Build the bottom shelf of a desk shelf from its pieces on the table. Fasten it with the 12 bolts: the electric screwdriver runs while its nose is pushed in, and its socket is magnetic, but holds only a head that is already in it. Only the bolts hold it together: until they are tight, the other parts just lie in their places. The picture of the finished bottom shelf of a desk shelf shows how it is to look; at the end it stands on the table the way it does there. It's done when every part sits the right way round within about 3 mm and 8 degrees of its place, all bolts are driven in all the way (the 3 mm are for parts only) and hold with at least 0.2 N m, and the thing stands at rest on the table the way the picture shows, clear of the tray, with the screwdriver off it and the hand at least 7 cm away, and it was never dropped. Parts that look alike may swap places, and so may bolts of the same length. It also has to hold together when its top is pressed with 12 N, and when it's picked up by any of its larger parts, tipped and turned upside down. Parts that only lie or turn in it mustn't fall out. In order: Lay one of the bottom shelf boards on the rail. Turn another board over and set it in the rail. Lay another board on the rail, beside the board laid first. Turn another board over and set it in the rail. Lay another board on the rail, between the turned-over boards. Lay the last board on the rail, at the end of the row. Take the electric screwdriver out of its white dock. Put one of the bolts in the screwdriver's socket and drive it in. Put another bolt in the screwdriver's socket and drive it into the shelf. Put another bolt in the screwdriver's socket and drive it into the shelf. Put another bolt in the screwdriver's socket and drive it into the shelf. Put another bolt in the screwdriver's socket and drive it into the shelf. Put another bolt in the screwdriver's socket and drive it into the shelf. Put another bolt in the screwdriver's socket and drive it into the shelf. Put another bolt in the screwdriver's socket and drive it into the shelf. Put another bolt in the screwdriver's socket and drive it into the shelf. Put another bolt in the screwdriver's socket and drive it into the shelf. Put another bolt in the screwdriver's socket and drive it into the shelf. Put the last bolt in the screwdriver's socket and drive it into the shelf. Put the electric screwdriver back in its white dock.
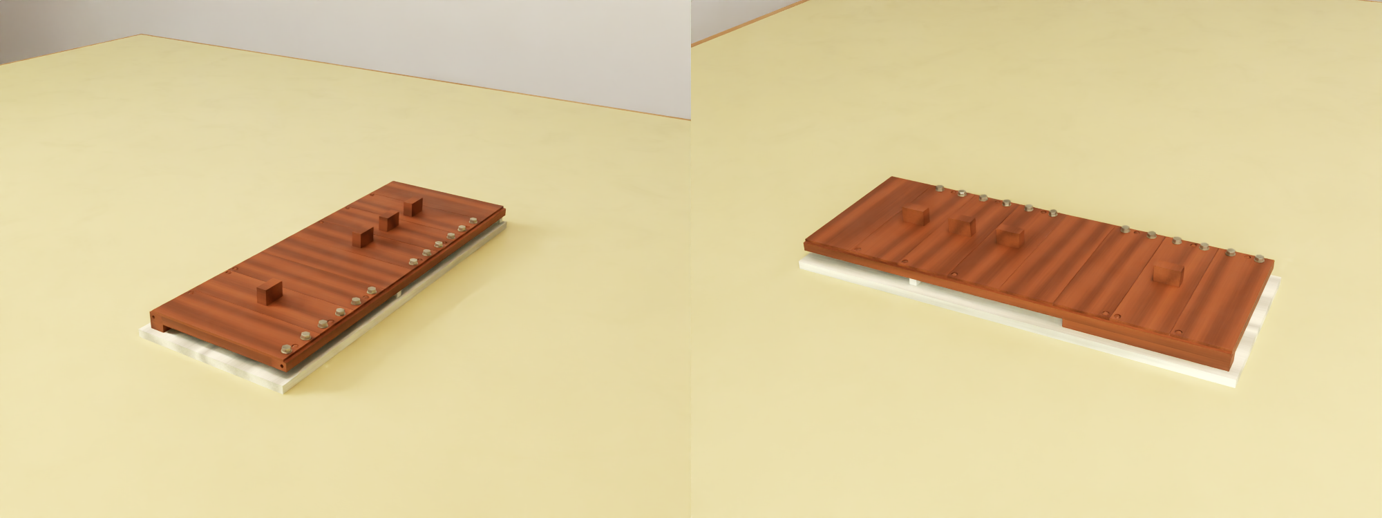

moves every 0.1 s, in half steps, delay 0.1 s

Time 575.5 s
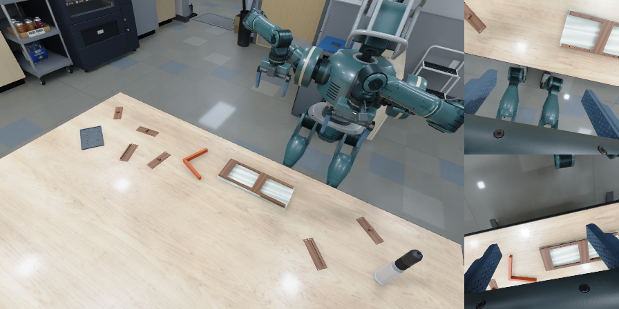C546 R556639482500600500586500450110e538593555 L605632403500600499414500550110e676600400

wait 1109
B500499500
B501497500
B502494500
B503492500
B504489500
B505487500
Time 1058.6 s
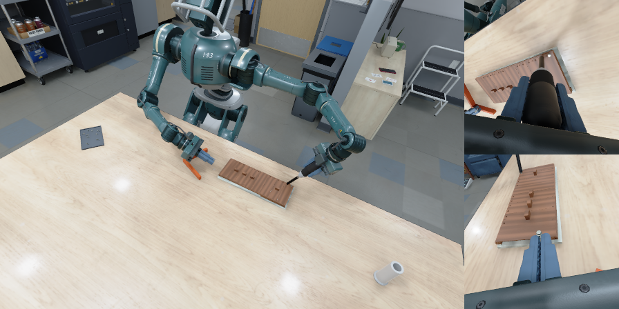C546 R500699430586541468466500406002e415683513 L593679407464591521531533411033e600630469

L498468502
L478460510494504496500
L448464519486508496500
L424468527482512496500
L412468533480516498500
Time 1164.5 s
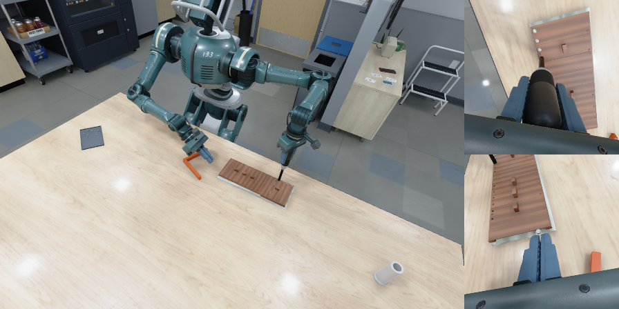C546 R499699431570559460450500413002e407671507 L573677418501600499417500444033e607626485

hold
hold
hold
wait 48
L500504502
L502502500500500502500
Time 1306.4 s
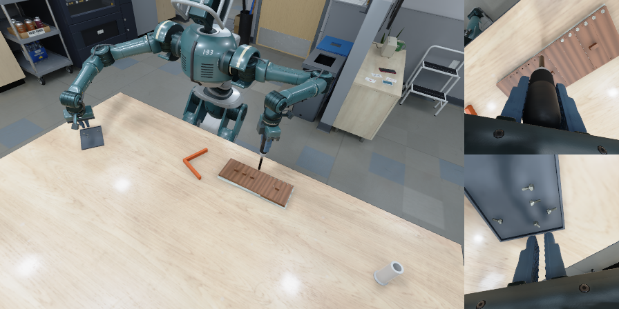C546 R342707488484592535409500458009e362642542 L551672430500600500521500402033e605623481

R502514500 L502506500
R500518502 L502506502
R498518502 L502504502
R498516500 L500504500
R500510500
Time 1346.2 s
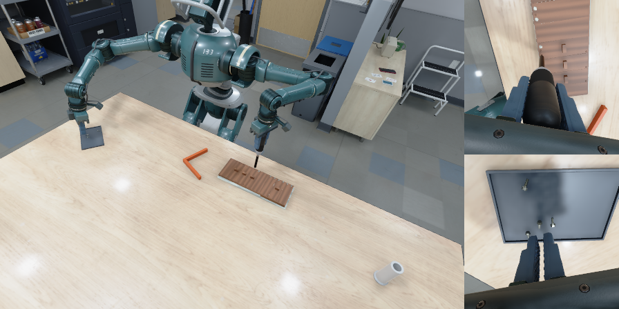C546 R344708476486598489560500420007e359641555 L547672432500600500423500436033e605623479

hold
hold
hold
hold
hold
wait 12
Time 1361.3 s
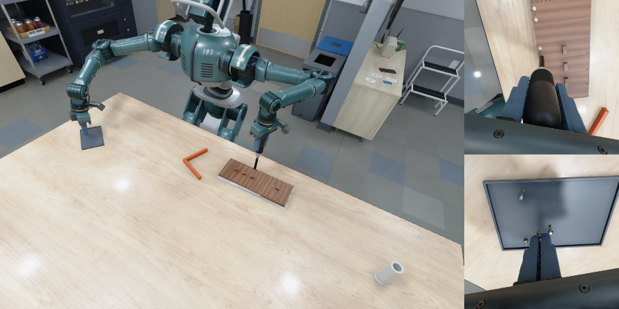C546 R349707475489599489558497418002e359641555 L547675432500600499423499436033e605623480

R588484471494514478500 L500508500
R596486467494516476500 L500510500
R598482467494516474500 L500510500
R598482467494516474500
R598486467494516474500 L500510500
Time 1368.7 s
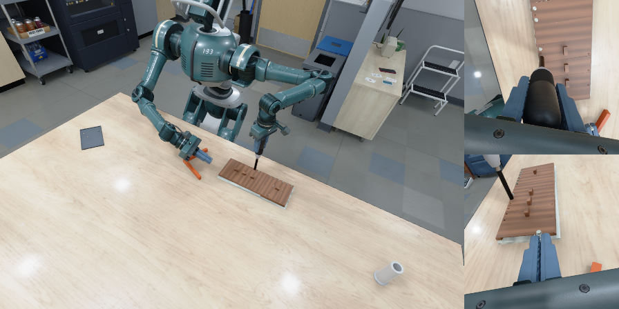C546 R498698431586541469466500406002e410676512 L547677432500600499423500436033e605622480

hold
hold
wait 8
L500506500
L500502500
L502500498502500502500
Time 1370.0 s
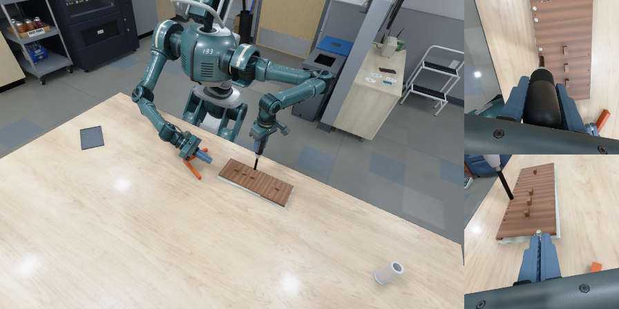C546 R498698431586541469466500406002e410676512 L547677432500600499423500436033e605622480

L506498496504500504500
L514502492506500512500
L522504488510500518500
L528506484514500524500e506504518
L532508480516500526500
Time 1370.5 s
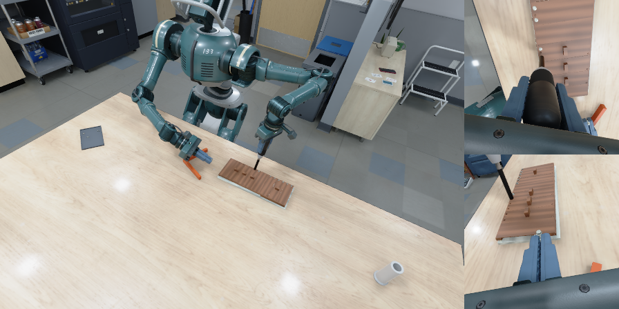C546 R498698431586541469466499406002e410676512 L551676430486599507424494435033e606622483

L532510480516500528500
L532512482516500526500
L524510486512500520500
L518506490508500514500
L510500494504500506500
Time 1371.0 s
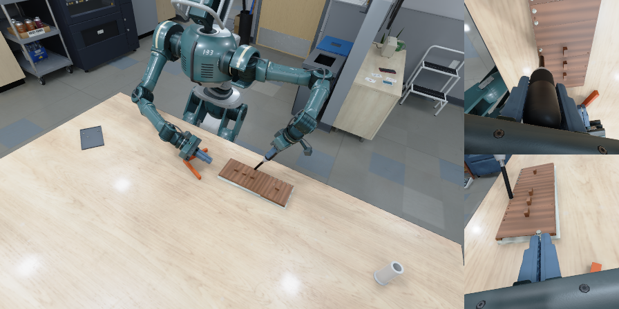C546 R498698431586541469466500406002e409676512 L559679426465591520426486434033e606623484

L504488496
L498470500498500498500
L486460504496496496500
L456458509492486490500
L428460517490476486500
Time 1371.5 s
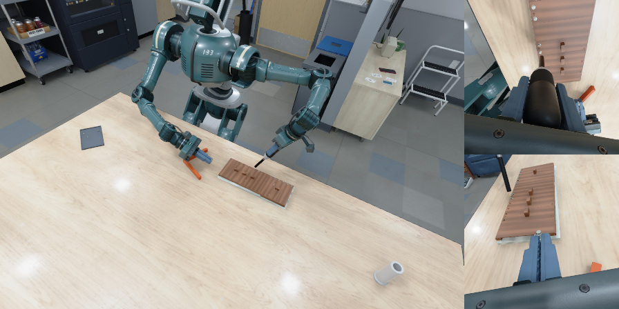C546 R498698431586541469466500406002e409676512 L555671426467593516429487431033e606622484

L410462523488472486500
L406466525486470488500
L406468523486470488500
L404470523486468490500
L406472523484468490500
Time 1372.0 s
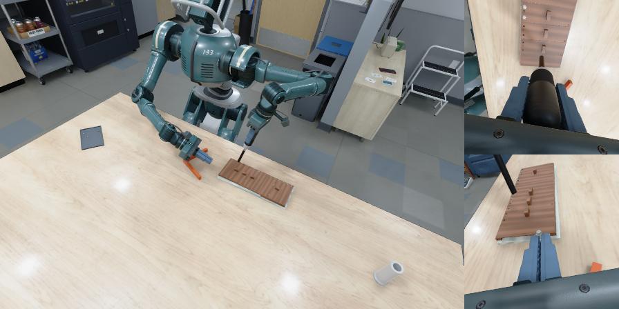C546 R498698431586541469466500406002e410676512 L529662432478597495449484416033e603624475

L406474525484468492500e447514409
L406476527484468492500e427510397
L410482527484470494500e411506397
Re496504498 L428492521486476496500
L450502515490484498500e437502445
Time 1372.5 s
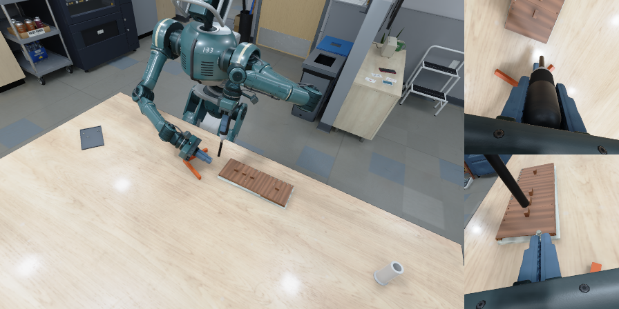C546 R498698431586541469466500406002e410675512 L506657439489596476471474408033e583628449

L476510508496492500500
L492510504
hold
hold
hold
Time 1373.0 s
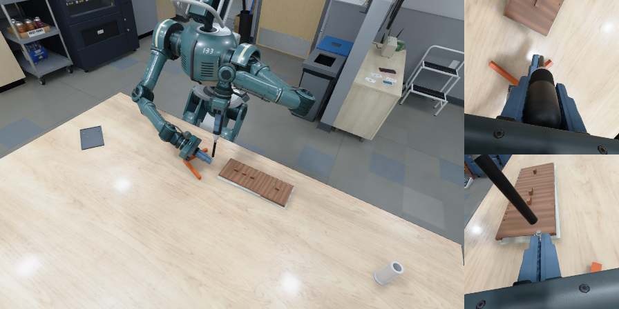C546 R498698431586541469466500406002e410675512 L502660440490596474475472407033e579627447

hold
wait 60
L502500500500498500500
L502506500500496502500
L502512500500494506500
L502514502500490508500
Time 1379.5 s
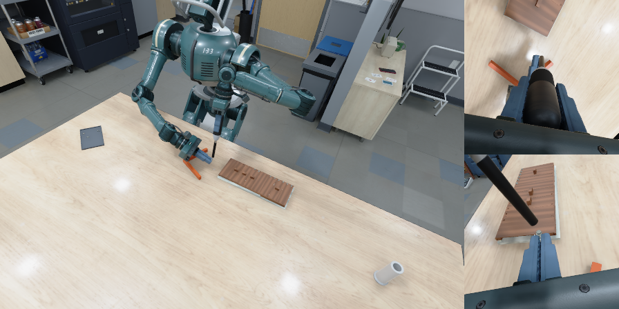C546 R498698431586541469466500406002e410675512 L502661440489596474477472407033e580627447

L502512502502488508500
L502510500502488506500
L500506498502486506500
L500504500502486504500
R500498500500500498500 L498500498502488502500
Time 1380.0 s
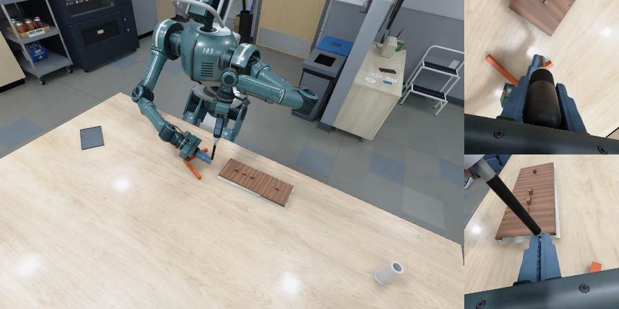C546 R498699431586541469466500406002e410675512 L503664440486596474491473404033e583628450

L496498494504490500500
L496496486510490498500
L494494480516490496500
R500498502 L492494478518492494500
L490494476520492494500
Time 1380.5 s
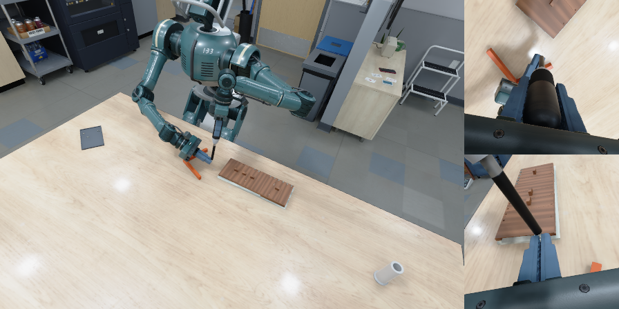C546 R498699431586541469466500406002e410675512 L502663437490598483499483401033e580629447

L490496474520492492500
L492498478518496492500
L494500484512504494500
L496500494504516498500
L500500498500522500500
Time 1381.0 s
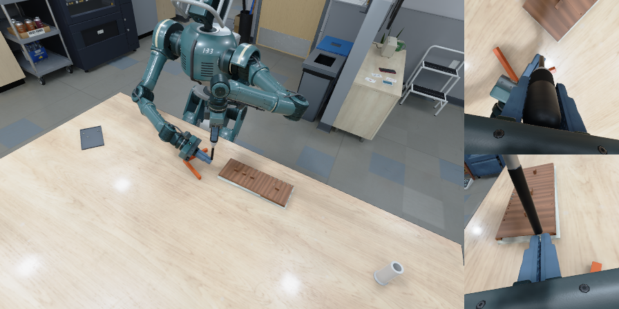C546 R498699431586540469466500406002e410675512 L499662432496600500497500400033e572630442

L500500500498526500500
L500500500498526500500
L500500500498526500500
L500500500498526500500
L500500500498526500500
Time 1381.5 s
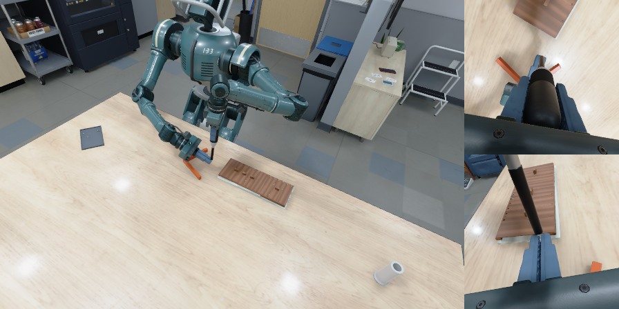C546 R498699431586541469466500406002e410675512 L499662431496600500473499404033e572630442

L500500500498526500500
L500500500498526500500
L500500500498524500500
L500500500498520500500
L500500500498512500500
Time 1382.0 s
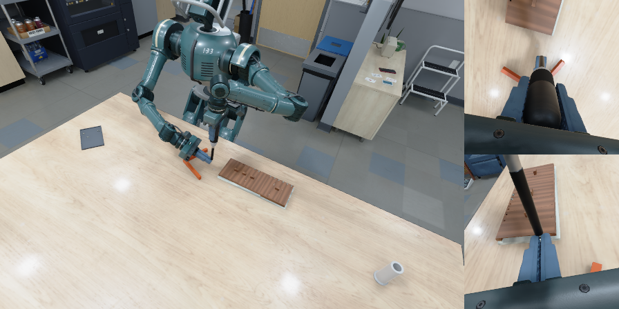C546 R498698431586540469466500406002e410675512 L500662431496600500452498413033e572630442

hold
L500500500500498500500
hold
hold
hold
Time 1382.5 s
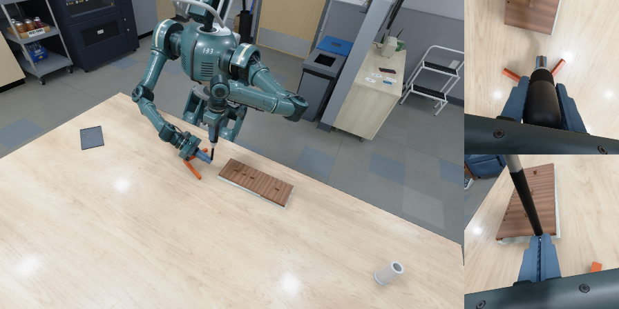C546 R498698431586540469466500406002e410675512 L500663431496600500451498413033e572631442

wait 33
L500498500498504500500
L500498500498510500500
L502498500498516500500
L502500500498520500500e504494502
L500498500498524500500
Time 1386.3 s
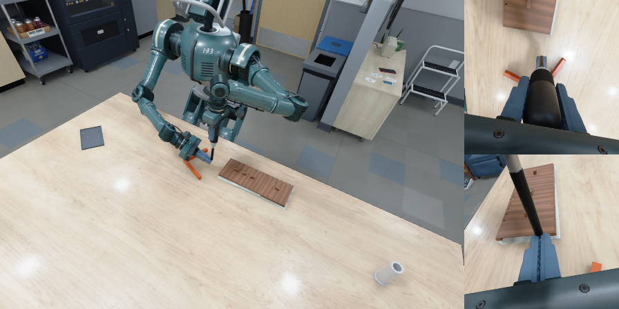C546 R498698431586540469466500406001e410675512 L500663432496600500443497418033e573630442

L500498500498526500500
L500498500498526500500
L500498500498526500500
L500498500498528500500
L500498500498528500500
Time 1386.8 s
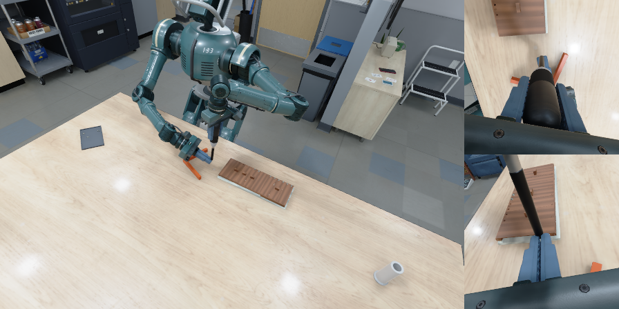C546 R498698431586540469466500406002e410675512 L500663431496600499425496434033e573630442

L500498500498526500500
L500498500498524500500
L500500500498520500500
L500500500498512500500
hold
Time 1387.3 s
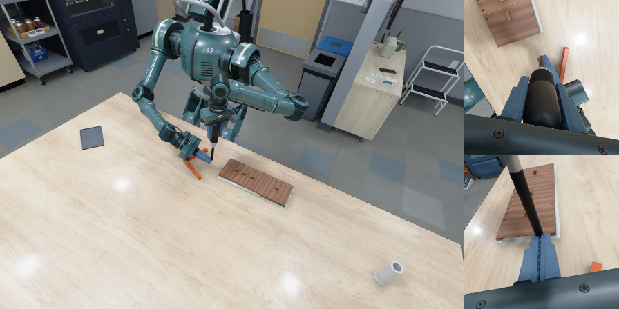C546 R497698431586540469466500406001e410675512 L500663431496600499412496452033e573630442

L500500498500498500500
hold
L500498500
hold
hold
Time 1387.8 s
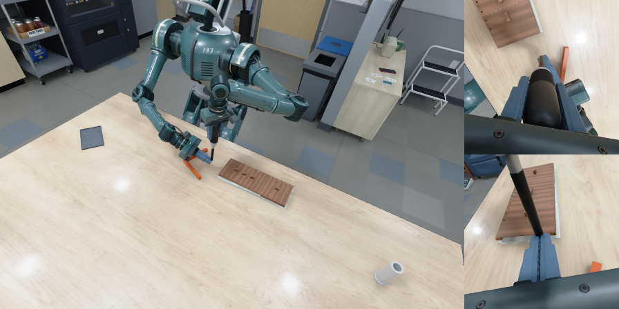C546 R498699431586540469466500406001e410675512 L500663431496600500412496452033e573630442

hold
hold
hold
hold
hold
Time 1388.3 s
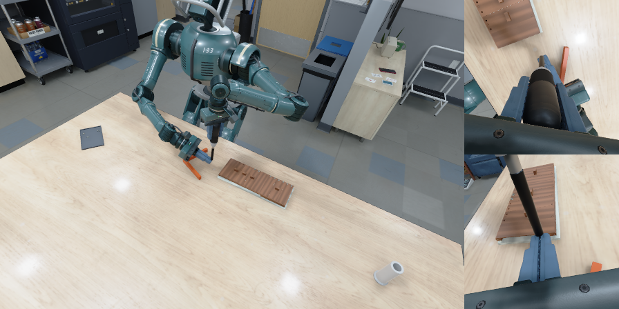C546 R498698431586540469466500406001e410675512 L500663431496600500412496452033e573630442

hold
hold
hold
hold
hold
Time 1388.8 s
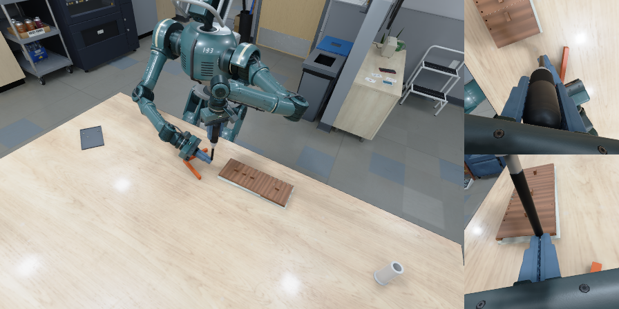C546 R498698431586540469466500406002e410675512 L500663431496600500412496452033e573630442

hold
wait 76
R500500500500500500514
R500500500500500500507
hold
R496498502 L500496500
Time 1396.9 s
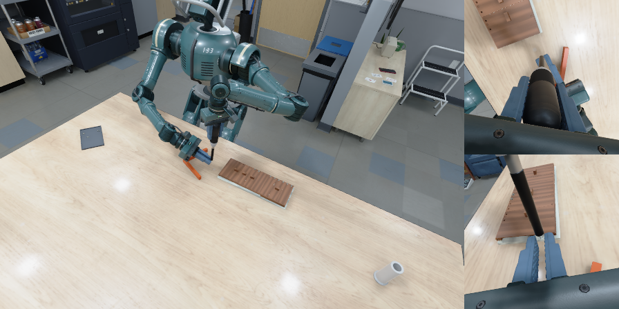C546 R498698431586540469466500406007e410675512 L500663431496600499412496452033e573630442

R490496506 L500490500
R474494510502500500500 L514486500
R460490514506502502500 L534486502500500498500
R444486519516504502500 L560490505500502498500
R428486523528508502500 L578494507500502498500
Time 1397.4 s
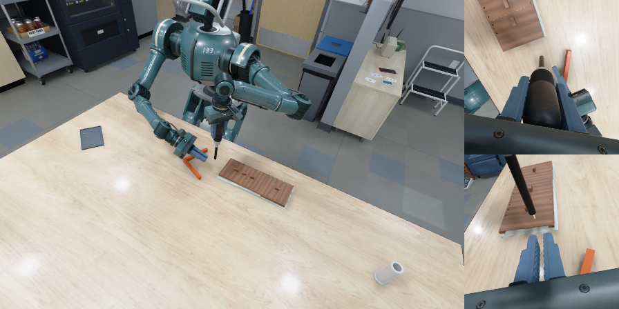C546 R489696434585543470464505407007e402674515 L507660432496600499412496452033e578629446

R414486525538514504500 L590500507500502496500
R410488527542518507500 L592508505500502496500
R408490529544520507500 L592514507
R406490529544520507500 L590518509500502496500
R408492529542522507500 L580522509
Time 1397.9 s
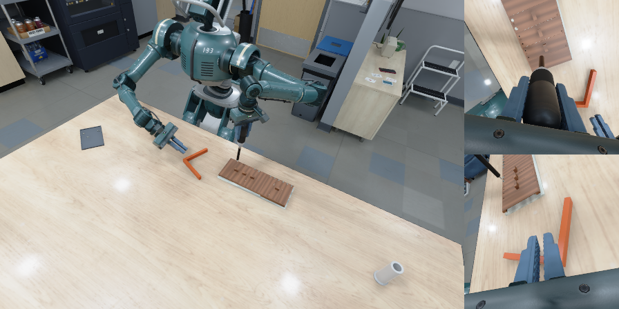C546 R464693441577558475448536423007e385664521 L532663434499600499411498454033e598624466

R408494529542524509500 L568526505500502498500
R406496529542524511500 L548528503500502498500
R410498527540526508500 L524526502
R406502527540528510500 L508522502
R404502527538528510500 L502514502
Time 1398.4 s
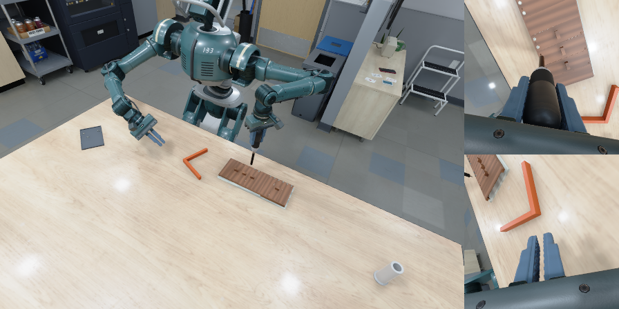C546 R438693449566573482429555456007e373654529 L543671435500600499411500455033e604620478

R404502527536530512500 L500506500
R402506527536532512500
R404508527536532512500
R402508527534532514500
R404508529532534516500
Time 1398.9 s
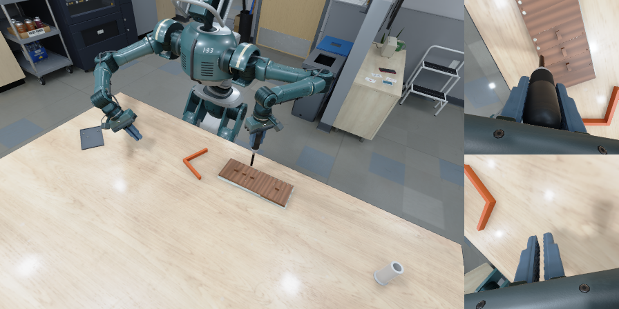C546 R412694457553584491415553499007e366647536 L543672435500600499411500455033e604620478

R404506531532536516500
R404506531530536516500
R404508529528536516500
R406510529526538518500
R406512529524538520500
